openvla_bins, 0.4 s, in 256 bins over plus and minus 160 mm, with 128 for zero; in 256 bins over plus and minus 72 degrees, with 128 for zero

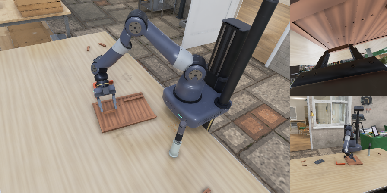R -199 65 1126, 23 97 2, 91 -22 35, 66. Base. Camera 1641, 8 -73 -68

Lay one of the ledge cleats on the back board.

128 128 129 128 129 128 131 128 128 128
